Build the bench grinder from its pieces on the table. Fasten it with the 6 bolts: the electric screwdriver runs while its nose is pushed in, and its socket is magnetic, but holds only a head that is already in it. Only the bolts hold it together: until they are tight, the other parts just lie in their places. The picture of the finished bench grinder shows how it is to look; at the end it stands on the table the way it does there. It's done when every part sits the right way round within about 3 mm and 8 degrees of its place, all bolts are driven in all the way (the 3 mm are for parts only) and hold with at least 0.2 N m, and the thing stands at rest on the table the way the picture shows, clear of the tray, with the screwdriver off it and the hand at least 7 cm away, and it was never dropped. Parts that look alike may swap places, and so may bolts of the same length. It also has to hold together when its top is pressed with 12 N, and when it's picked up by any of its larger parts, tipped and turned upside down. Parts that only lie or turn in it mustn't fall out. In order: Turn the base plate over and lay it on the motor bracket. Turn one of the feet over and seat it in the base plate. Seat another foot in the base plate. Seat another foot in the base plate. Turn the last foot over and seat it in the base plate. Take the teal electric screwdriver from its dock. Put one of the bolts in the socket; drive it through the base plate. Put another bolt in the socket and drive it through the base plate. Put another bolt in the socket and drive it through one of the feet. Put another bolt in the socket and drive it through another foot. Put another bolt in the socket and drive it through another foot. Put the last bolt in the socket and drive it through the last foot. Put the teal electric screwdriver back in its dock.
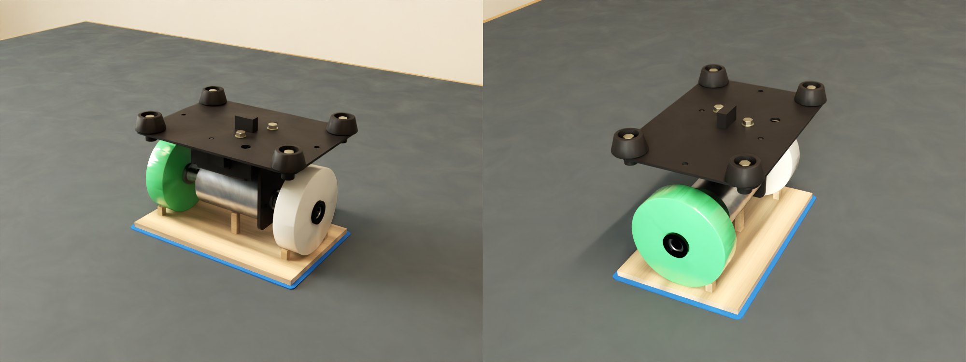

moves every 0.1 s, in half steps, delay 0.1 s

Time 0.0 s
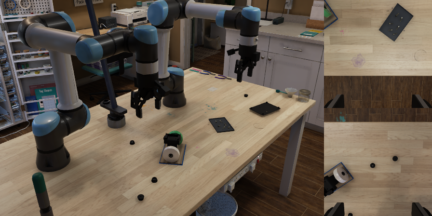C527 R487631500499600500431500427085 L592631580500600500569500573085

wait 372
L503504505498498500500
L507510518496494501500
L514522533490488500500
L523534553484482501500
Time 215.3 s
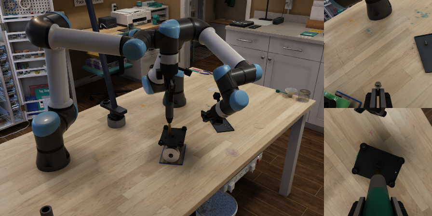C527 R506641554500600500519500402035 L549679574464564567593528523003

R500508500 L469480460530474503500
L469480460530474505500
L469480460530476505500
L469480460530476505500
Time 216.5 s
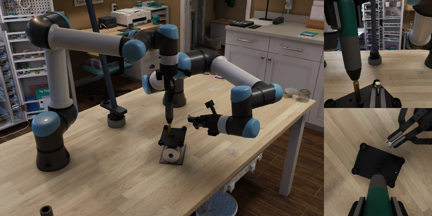C527 R506641554500600500519500402035 L529665549427520565567502575003

L495498493
hold
R500508500
hold
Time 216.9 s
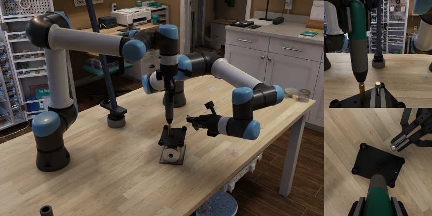C527 R506642554500600500519500402035 L528664548424517563564501577003

hold
hold
hold
hold
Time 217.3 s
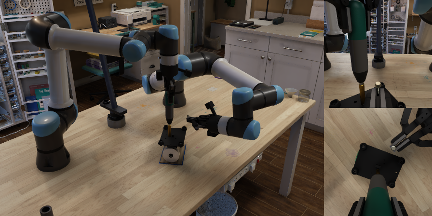C527 R506642554500600500519500402035 L528664548424517563564501577003

hold
hold
hold
hold
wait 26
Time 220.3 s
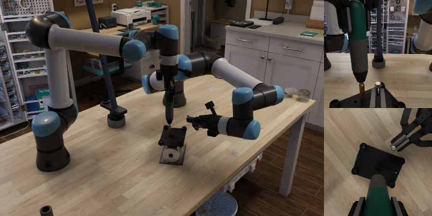C527 R506642554500600500519500402035 L528664548424517563564501577003

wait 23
R500502500
R498490500
R500472500
R506444499500502500500
R517420497500506500500
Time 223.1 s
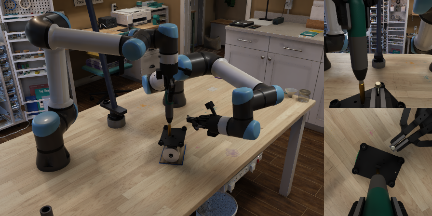C527 R506638554500600500519500402035 L528664548424517563564501577003

R536412492500514500500
R551412489500520500500
R559414488500522500500
R557416490500520500500
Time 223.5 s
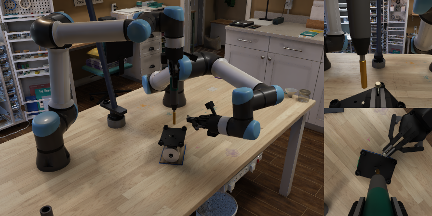C527 R513622552500600500510500400035 L528664548424517563564501577003

R551426489500518500500
R543440489500516500500
R530470493500512500500
R517494497
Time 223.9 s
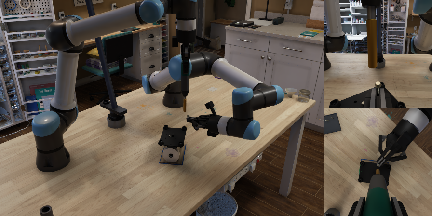C527 R524606550500600500496500400035 L528664548424517563564501577003

R508502499500502498500
hold
hold
hold
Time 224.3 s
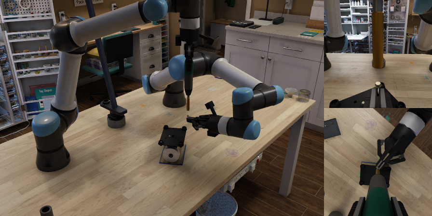C527 R526605550500600500493500400035 L528664548424517563564501577003

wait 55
R500504500
R500512500
R500518500
R500516500
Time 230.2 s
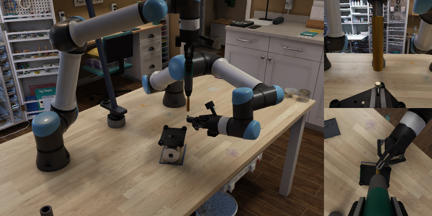C527 R526607550500600500493500400035 L528664548424517563564501577003

R500514500
R500510500 L500498500
R500508500
R498504500
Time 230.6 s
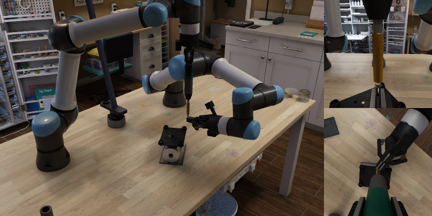C527 R526611550500600500493500400035 L528664548424517563564501577003

R498502500
R500500500
R502502500500496500500
R502502500500488500500
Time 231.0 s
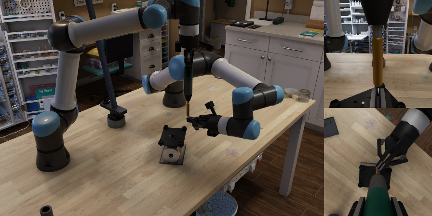C527 R526612550500600500493500400035 L528664548424517563564501577003

R500500500500484500500 L500498500502500500500
R500500500500484500500
R500500500500486500500
R500498500500486500500
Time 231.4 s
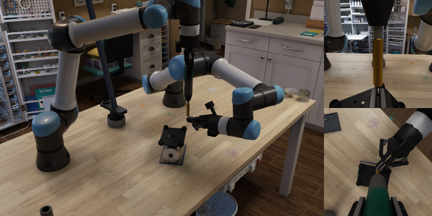C527 R526612550500600500503500400035 L528664548424517563564500577003

R498498500500484500500
R500498500500484500500
R500498500500494500500
R500498500500510500500
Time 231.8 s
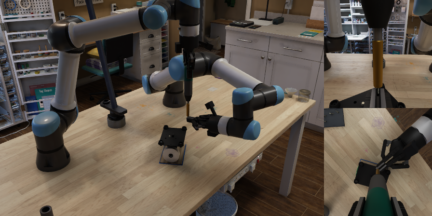C527 R526612550500600500514500401035 L528664548424517563564500577003

R500498500500518500500
R500498500502520500500
R500498500500514500500
R500498500500506500500
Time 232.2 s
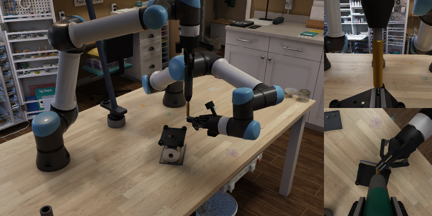C527 R526612550500600500504500400035 L528664548424517563564500577003

hold
hold
hold
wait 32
L500500500500500500514
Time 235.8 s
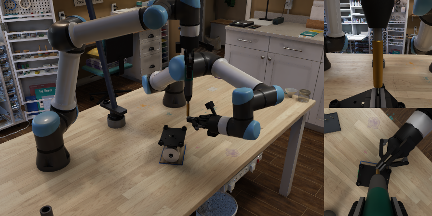C527 R526612550500600500501500400035 L528664548424517563564500577003

L500500500500500500507
hold
hold
R498496500 L502500498
R496486501 L512498490
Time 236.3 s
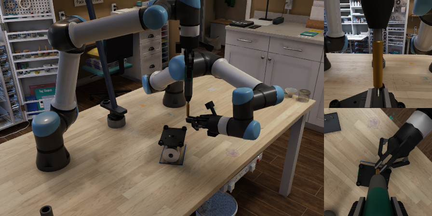C527 R526612550500600500501500400035 L528664548424517563564500577013

R490486500 L527498486498500498500
R476514500 L543506499491502492500
R462548499 L553514522482506487500
R451568499 L550524548477508482500
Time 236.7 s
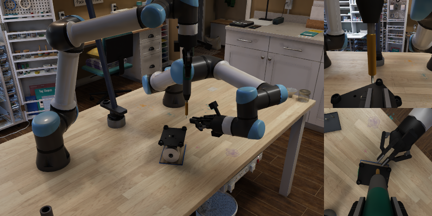C527 R523612550500600500501500400035 L534665546425521563565501576013

R451570499 L543532567473508479500
R463568502 L539534576470508476500
R477560502 L541534578468508474500
R490542500 L540530574470508474500
